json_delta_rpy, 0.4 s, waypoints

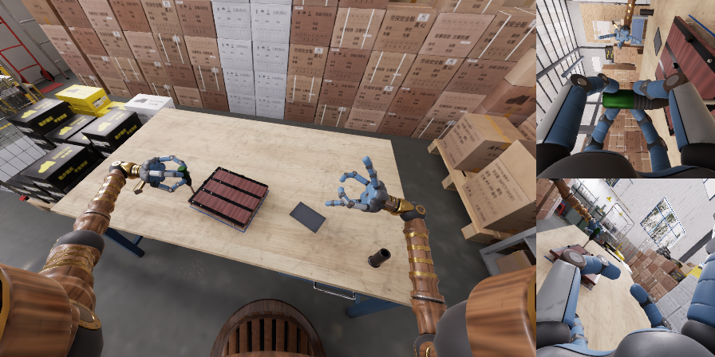R 566 -270 259, 34 92 19, 94 -34 0, 29, tips 0 -24 163, 146 0 157, 0 24 163, -146 0 157. L 663 368 203, -8 -100 0, -73 5 -68, 38, tips 0 30 176, 30 2 177, -1 -28 176, -27 -3 176. Base. Head 0 50. Camera 111 0 836, 64 0 -77, 0 -100 0

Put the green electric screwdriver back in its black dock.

{"right": {"position": {"x": 0.3, "y": 0.5, "z": -0.1}, "thumb": {"thumb_x": 0.0, "thumb_y": -0.1, "thumb_z": 0.0}, "index": {"index_x": -0.5, "index_y": 0.0, "index_z": 0.5}, "middle": {"middle_x": 0.0, "middle_y": 0.1, "middle_z": -0.1}, "ring": {"ring_x": 0.0, "ring_y": 0.0, "ring_z": 0.2}}, "left": {"position": {"x": 0.0, "y": -9.3, "z": 25.9}, "rotation": {"roll": 0.3, "pitch": 0.1, "yaw": 0.0}, "grip": 0.12, "thumb": {"thumb_x": -3.0, "thumb_y": -19.8, "thumb_z": -10.9}, "index": {"index_x": -31.3, "index_y": -19.8, "index_z": -20.3}, "middle": {"middle_x": 18.9, "middle_y": 30.1, "middle_z": -19.3}, "ring": {"ring_x": 27.8, "ring_y": 20.3, "ring_z": -17.9}}, "head": {"pan": -0.2, "tilt": 0.1}}
